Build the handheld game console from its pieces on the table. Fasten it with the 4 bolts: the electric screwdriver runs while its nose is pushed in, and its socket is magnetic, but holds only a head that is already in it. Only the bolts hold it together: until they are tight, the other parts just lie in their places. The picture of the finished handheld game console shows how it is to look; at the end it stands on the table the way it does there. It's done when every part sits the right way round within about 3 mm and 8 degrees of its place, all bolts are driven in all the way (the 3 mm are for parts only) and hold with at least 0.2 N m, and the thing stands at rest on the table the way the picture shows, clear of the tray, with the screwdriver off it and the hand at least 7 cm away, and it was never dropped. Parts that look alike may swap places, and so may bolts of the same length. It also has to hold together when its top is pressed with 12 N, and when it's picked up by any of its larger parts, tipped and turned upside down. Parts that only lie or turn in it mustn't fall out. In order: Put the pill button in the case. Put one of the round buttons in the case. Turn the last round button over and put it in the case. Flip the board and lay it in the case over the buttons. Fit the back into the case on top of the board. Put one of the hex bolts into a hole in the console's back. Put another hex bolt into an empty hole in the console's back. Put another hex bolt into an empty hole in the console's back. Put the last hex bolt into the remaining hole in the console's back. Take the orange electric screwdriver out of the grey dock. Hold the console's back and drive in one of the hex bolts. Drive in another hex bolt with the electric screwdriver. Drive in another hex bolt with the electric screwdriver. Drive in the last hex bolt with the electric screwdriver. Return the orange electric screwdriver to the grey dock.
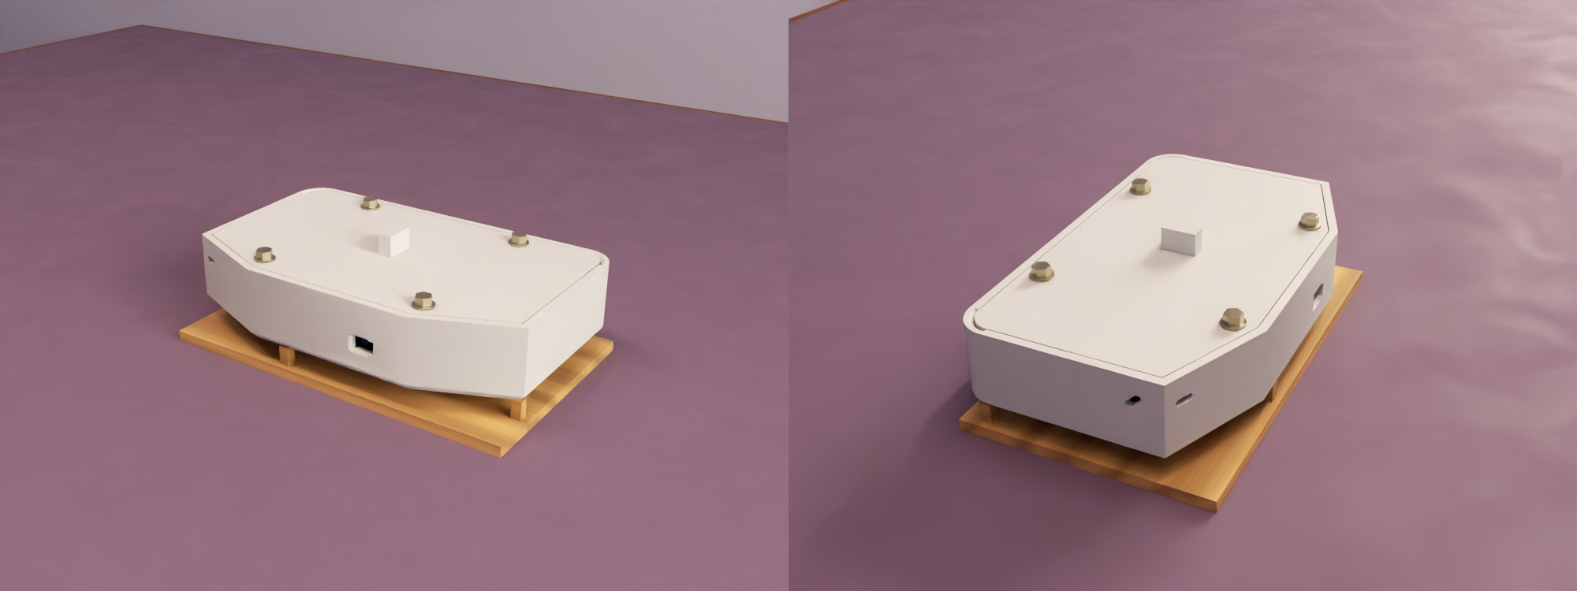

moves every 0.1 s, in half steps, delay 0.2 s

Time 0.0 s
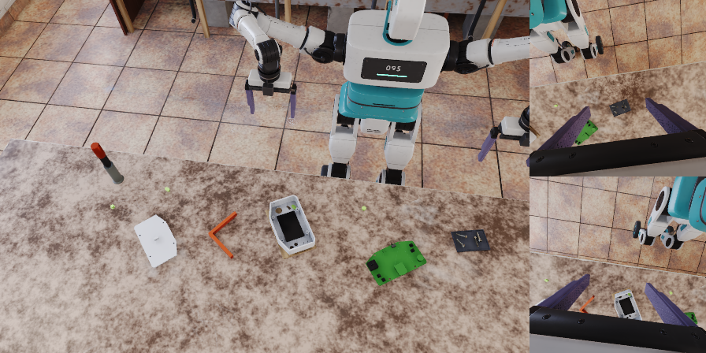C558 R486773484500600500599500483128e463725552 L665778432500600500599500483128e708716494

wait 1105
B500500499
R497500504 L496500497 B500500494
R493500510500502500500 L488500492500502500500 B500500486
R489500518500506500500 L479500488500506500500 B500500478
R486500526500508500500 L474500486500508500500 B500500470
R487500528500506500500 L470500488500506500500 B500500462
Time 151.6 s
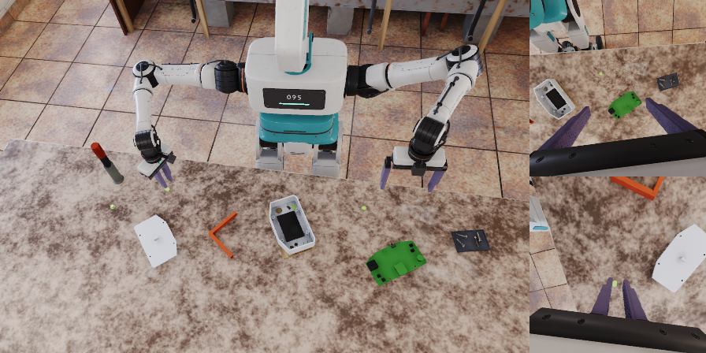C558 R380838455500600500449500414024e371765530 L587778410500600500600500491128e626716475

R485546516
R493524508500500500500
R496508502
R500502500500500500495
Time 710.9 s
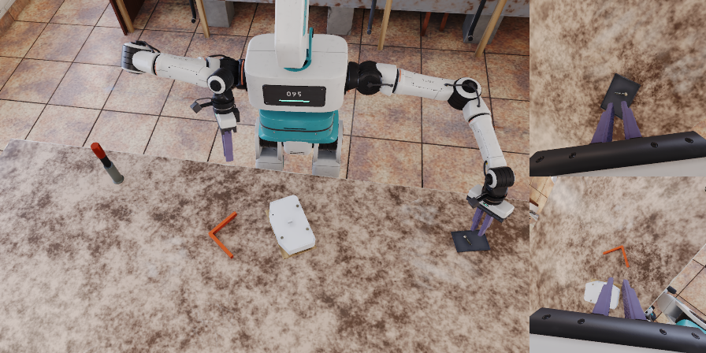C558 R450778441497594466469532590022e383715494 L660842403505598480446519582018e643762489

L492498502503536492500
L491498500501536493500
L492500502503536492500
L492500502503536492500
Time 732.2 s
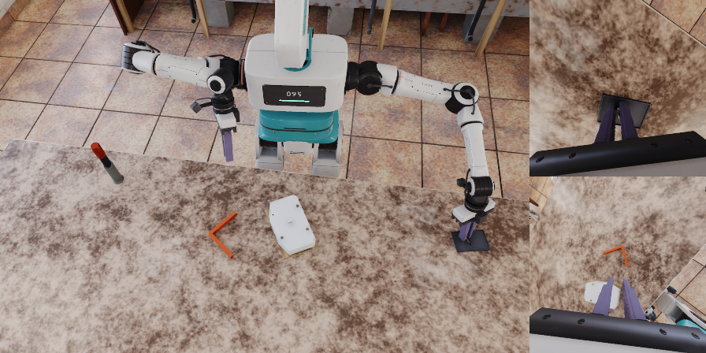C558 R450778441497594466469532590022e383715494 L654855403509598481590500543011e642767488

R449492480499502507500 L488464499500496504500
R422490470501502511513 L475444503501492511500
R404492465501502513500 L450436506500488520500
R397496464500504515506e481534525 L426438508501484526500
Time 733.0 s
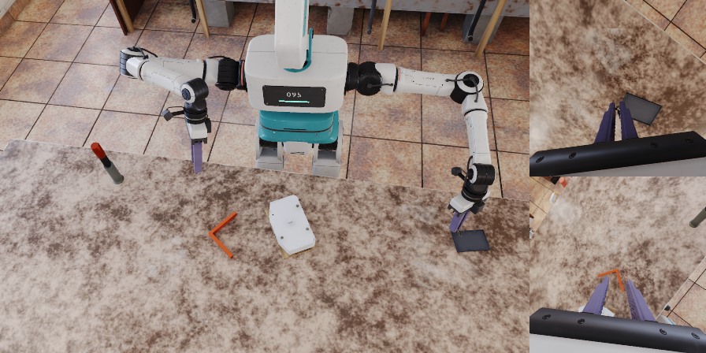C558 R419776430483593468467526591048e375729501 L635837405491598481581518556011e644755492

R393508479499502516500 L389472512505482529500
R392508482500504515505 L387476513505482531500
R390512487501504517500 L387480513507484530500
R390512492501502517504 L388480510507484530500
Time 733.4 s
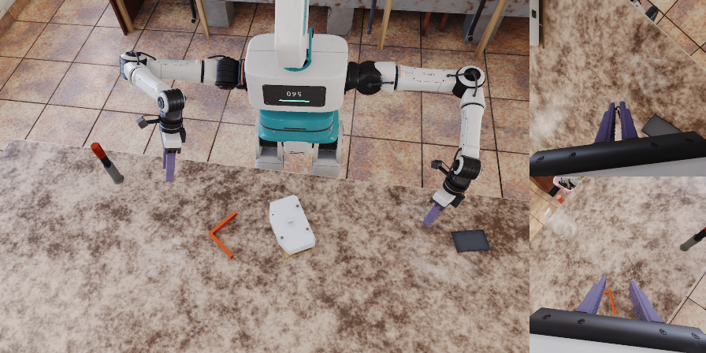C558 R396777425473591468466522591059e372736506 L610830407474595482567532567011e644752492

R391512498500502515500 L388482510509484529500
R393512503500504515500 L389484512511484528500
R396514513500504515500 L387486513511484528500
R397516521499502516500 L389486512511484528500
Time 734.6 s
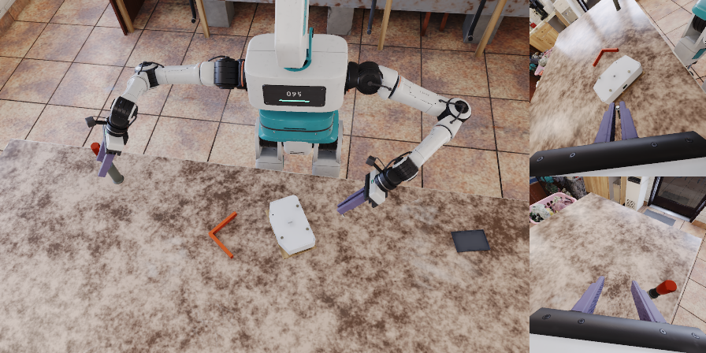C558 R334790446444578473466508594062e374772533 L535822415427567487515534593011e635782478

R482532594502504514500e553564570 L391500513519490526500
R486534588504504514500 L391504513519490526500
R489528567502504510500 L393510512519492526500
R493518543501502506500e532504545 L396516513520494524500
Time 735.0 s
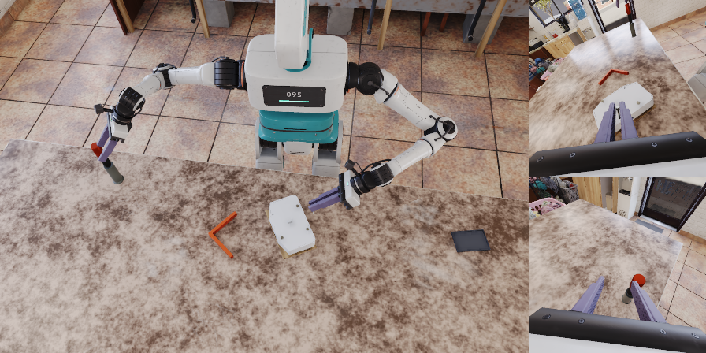C558 R329796467435572476468502595062e385787549 L510821418415552490502521598011e624796471

R497510521 L406526511520494524500
L421538510519494522500
L446542507514496516500
L470538503507498510500
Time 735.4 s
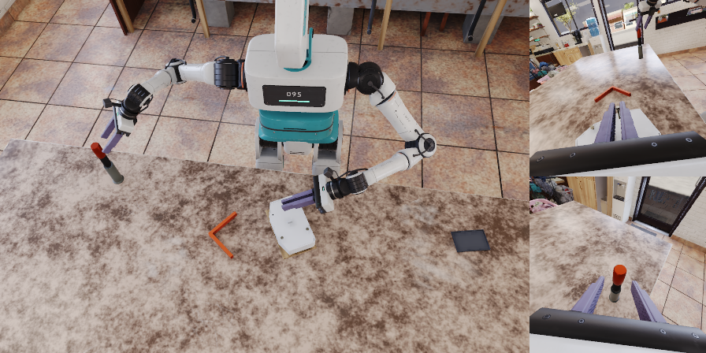C558 R327800475432570477468501595062e390788555 L488826421407537493495505600011e610810469

L489526501
L497512499
hold
L502502499
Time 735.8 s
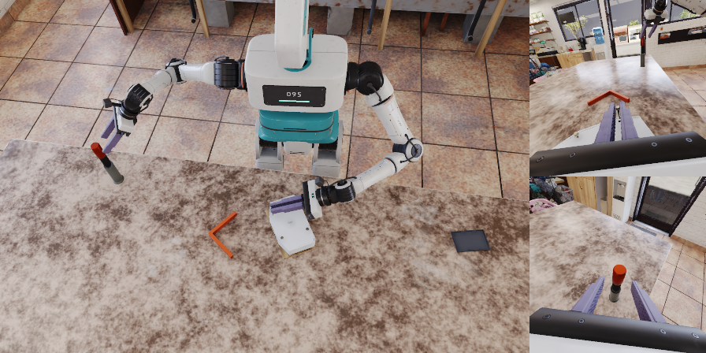C558 R327800475432570477469500595062e390788555 L482832422405531494493500600011e606814471

hold
R500500500501500502500
L500500500
hold
R500500500
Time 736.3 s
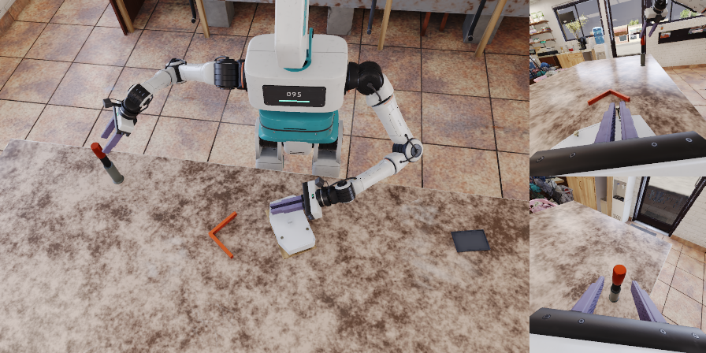C558 R327800475432569477469500595062e390787555 L482833422405531494493500600011e606814471

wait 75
L500502500
L500504500502500499500
L499504498
L499504498
L500506500502498499500
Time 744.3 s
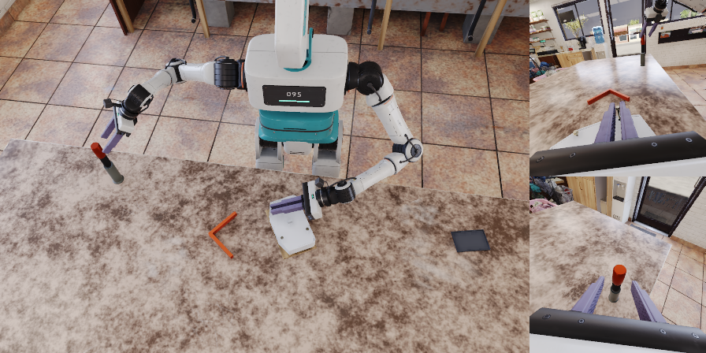C558 R327800475432569478469500595062e390787555 L482833421405532494493499600011e606814471

L500506500
L500506500500500500500
L500506500
hold
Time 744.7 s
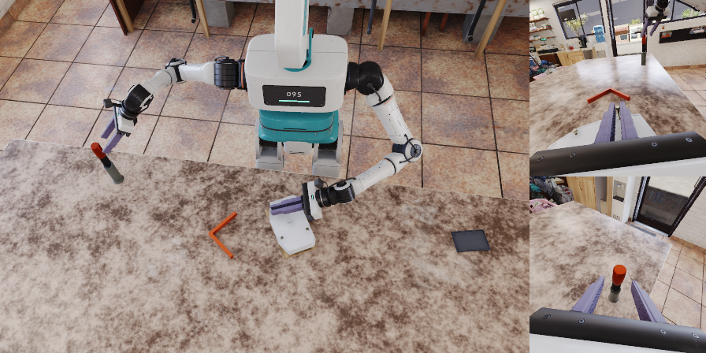C558 R327800475432569478469500595062e390787555 L482834421405532493493499600011e606814471

L500502500
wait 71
L500502500
L500506500
L500508500
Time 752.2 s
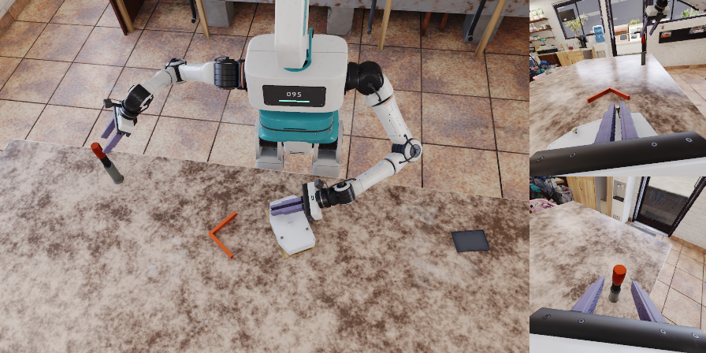C558 R327800475432569478469500595062e390787555 L482835421405532493493499600011e606815472

L500512500
L500514500503500501500
L500512500
L500510500
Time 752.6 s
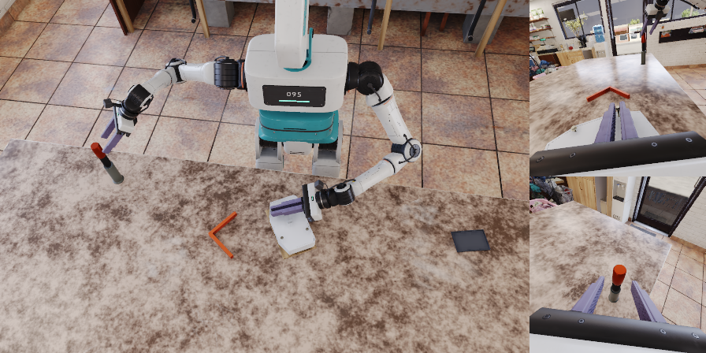C558 R327800475432569478469500595062e390787555 L482837421405532494493499600011e605815472

L500506500
L500504500
hold
hold
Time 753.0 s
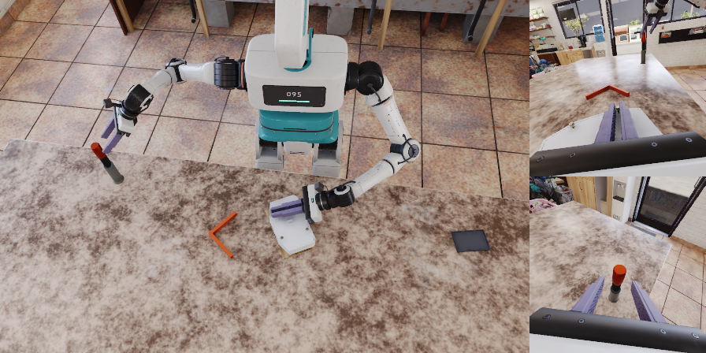C558 R327800475432569478469500595062e390787555 L482839421405531494493498600011e605816473

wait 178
L500500500500500500514
L500500500500500500507
hold
hold
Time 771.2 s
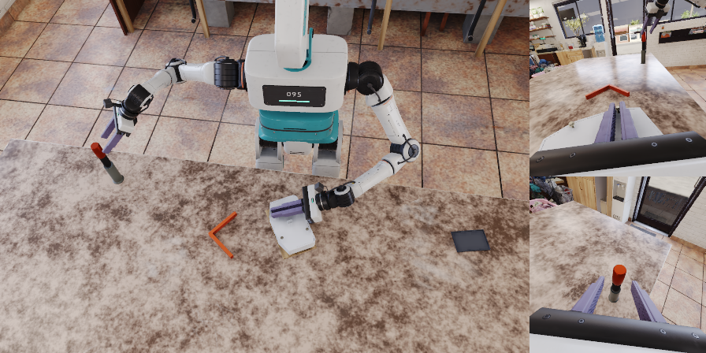C558 R327800475432569478469500595062e390787555 L482839421405532494493498600011e605816473

hold
hold
hold
R497502499 L502496499
R492506497 L506488499
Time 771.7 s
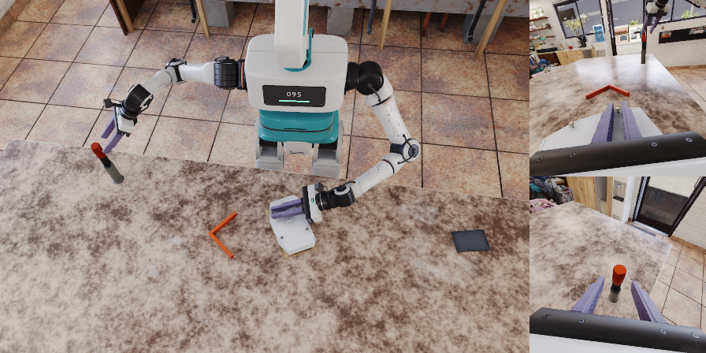C558 R327800475432569478469500595062e390787555 L482839421405531494493498600018e605816473

R487512495 L518478501
R480518496 L533466500
R475524494 L553460500
R472526493 L569458497
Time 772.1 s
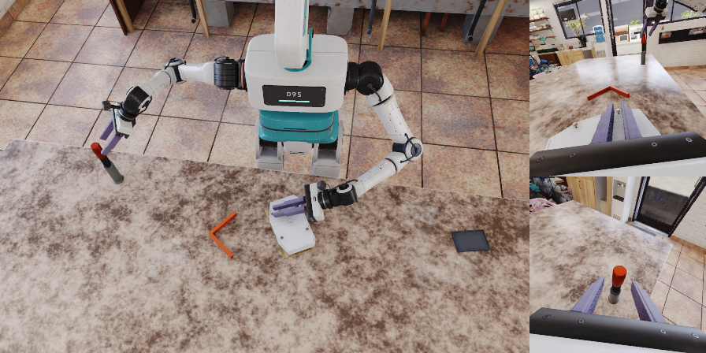C558 R324802474432569478469500595062e389787555 L486834421405532494493498600018e609813473

R472528491 L577456495
R472530491 L577454495
R475526494 L574454494
R482518495 L574456492
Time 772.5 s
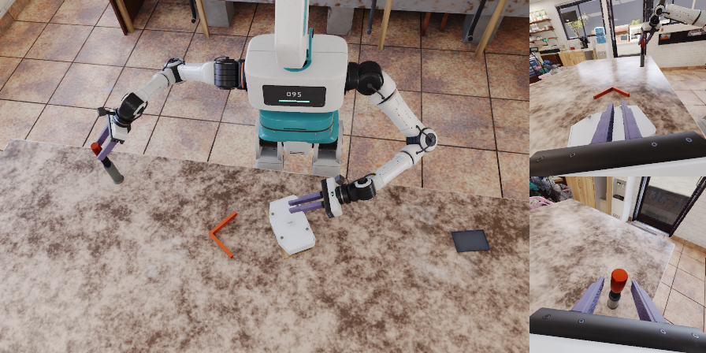C558 R318809472432569478469500595062e388787554 L503825420405532493492498600018e621805477

R489510496e499506494 L560466492
R494504496 L541480494
R497504499 L521492497
R500502500
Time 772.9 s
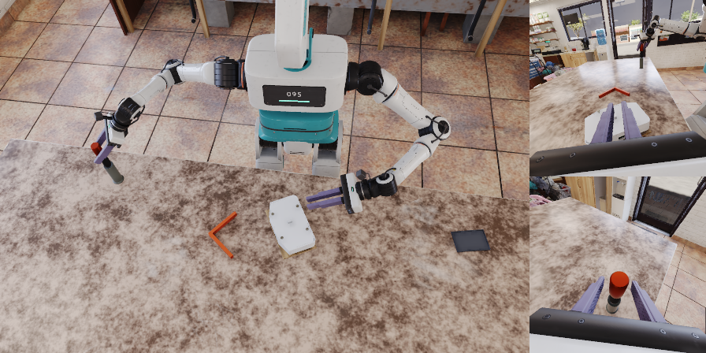C558 R315811472432569478469500595062e388787553 L516817419405532494493498600018e628797481

L502500499
hold
L500500500
hold
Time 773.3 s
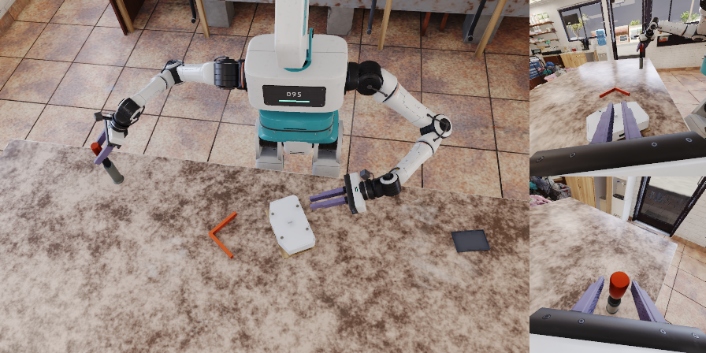C558 R315812472432569478469500595062e388787554 L517817419405532494493498600018e629797481

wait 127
R500500500500500500460
R500500500500500500460
R500500500500500500460
hold
hold
hold
R500500500500500500460
R500500500500500500490
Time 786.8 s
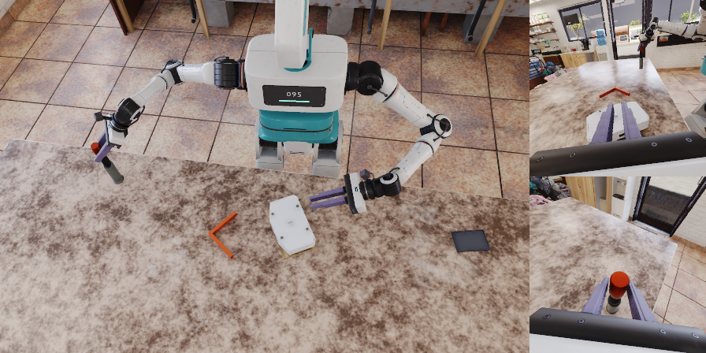C558 R315812472432569478469500595035e388787554 L517817419405532494493498600018e629797481

R500496500500500500490 L498498496499500498503
R500488500500500500490 L491496486501498497500
R500472500 L480492472500496496494
R502450499 L466488452501492493500
R502436499e484488485 L453490436502490490488
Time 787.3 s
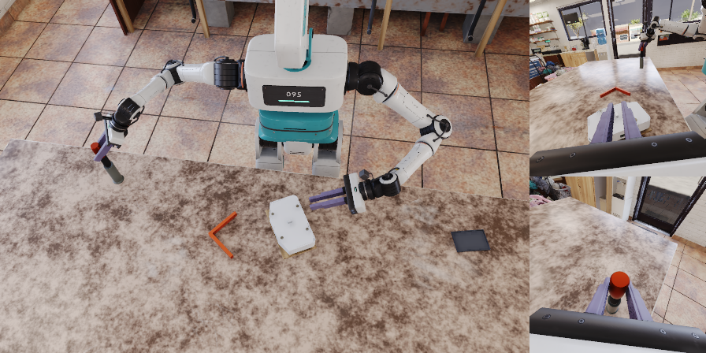C558 R315810472432570478469500595035e387786553 L515816417406533493492498600021e627797478

R500430500 L444496427500488491500
R497430499 L441508430500488491494
R498432501e481482478 L443522445501488488500
R501432497 L453534471501486488500
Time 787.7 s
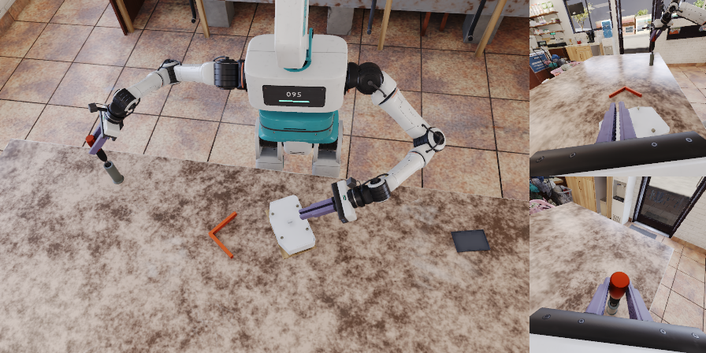C558 R315797471432570477468500595035e383782550 L504815402409539487485498599004e616800463

R503436492503498501500 L475544512501486488500
R510448478506494499500 L498550547499486489500
R520466453513486494500 L518550567500486491500
R531482433518480492500e468454446 L528550569501488493500
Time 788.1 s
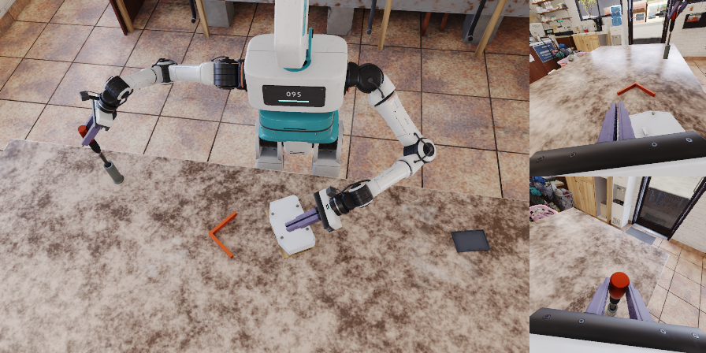C558 R315783470432570478467499594035e379777544 L496823400414547479475498597004e614801462

R538492421520474491500 L523552555501492493500
R544498415520472491500 L516548539502494495500
R550500417519470489500 L509540520
R555498419519470489500 L505530506
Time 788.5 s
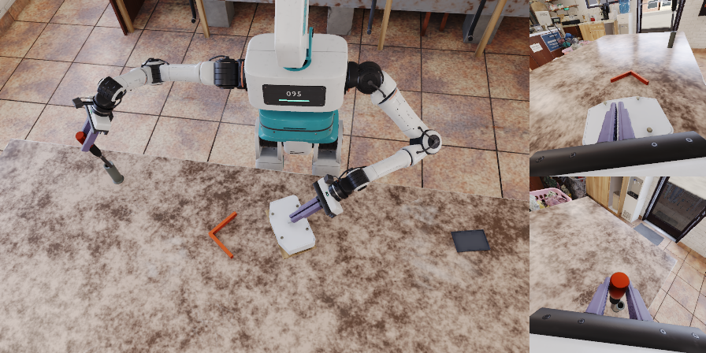C558 R322780455441578477452489587035e372765532 L501834413419552472467500594004e620802472

R559500422519470489500 L502520499499500498500
R563502427517468490500 L500514500
R567502431515468489500 L500510500
R571500434515468489500 L500506500
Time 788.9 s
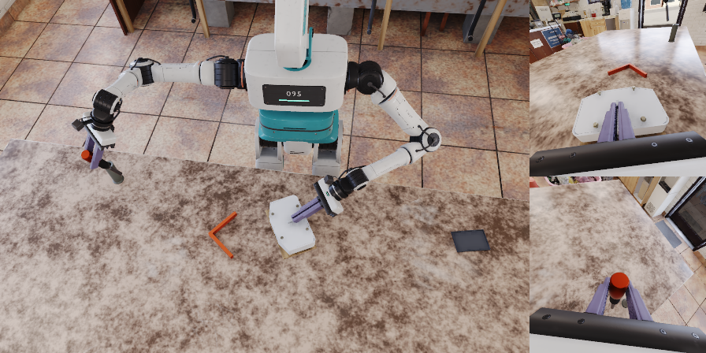C558 R335780437454586478432481571035e369753518 L502840415420553471466500594004e620804474

R576500436515466489500 L501508502
R580502439512466488500
R582500444512466488500 L503510501
R585500451512466488500
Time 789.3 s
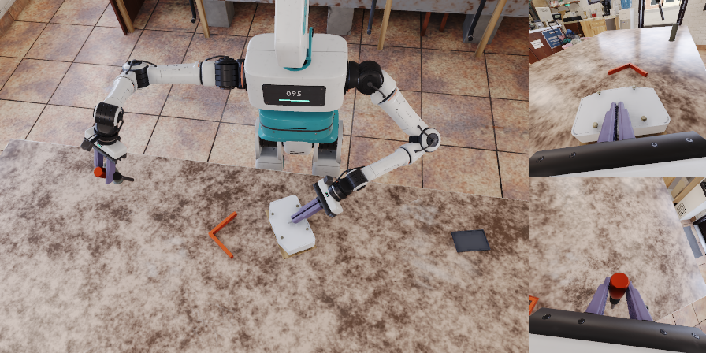C558 R351781422468592478415482549035e370745506 L501840415420552471466500594004e619804474

R590500456510466489500e514472458
R590500460508466488500
R591500464508466488500
R596504469506464489500
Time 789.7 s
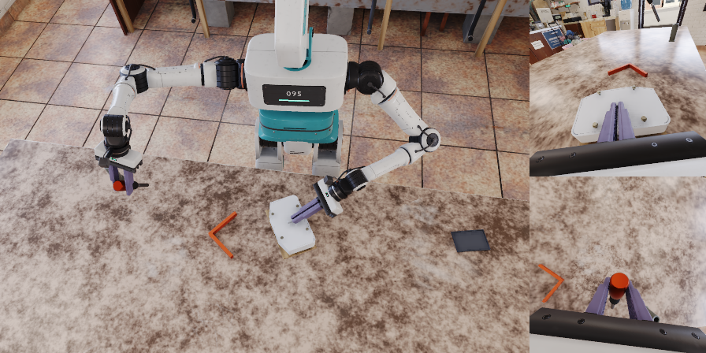C558 R371782411482596479404487524035e373739495 L501840414420552471466500594004e619804474

R598504474505464487500
R597502481505466487500e515486471
R599500485503466488500
R599500489500464487500
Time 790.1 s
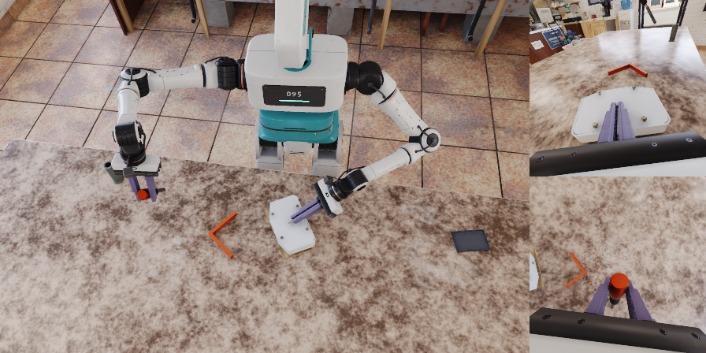C558 R392783405497598481400496497035e377737487 L501840415420552471466500594004e620804474

R600502493500464487500
R600500497500466485500
R600502502500464485500
R598502507498464486500e509496482
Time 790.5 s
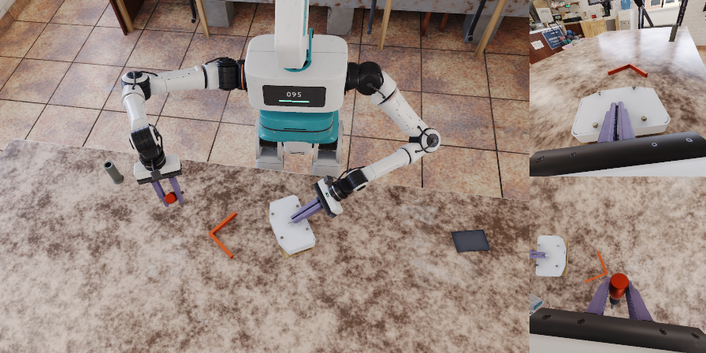C558 R415783403511598483405506470035e379736482 L501840415420552471466500594004e620804474

R600502511496466486500
R601500513495466485500
R599502514495466485500
R595502515493466485500
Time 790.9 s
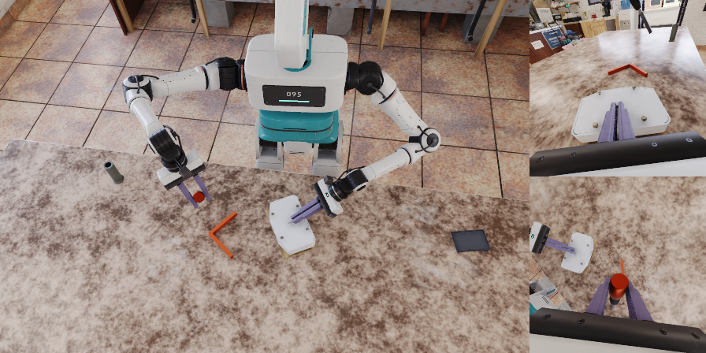C558 R437784405526595485418514445035e382736477 L502840414420552471466500594004e620804474

R595502520491466485500
R597502523490468483500e508504485
R596502526491468485500
R595500529489468485500
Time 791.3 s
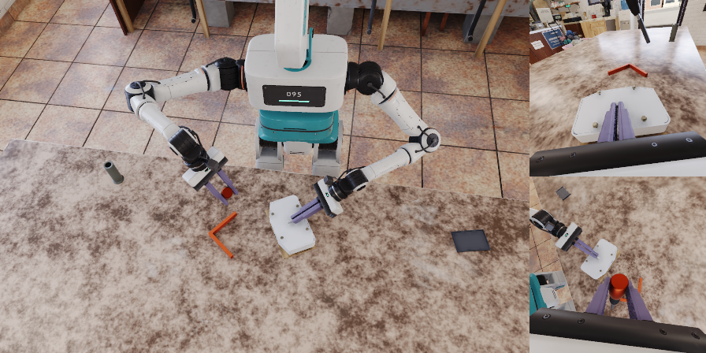C558 R459785409541591488437518425035e384738473 L502840414420552471466500594004e620804474

R593502529488468484500
R592502532485470483500
R591502535485470483500
R590504537483470483500e514512478
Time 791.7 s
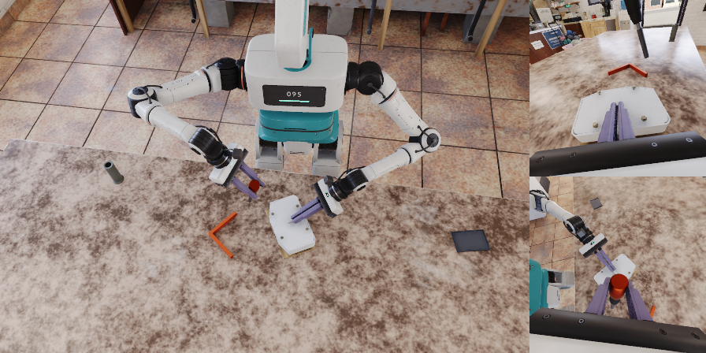C558 R481786415554584491460516410035e387741468 L502840414420552471466500594004e620804474

R588508538483472483500
R582512539483474483500
R571518535484476485500
R552522527488482488500
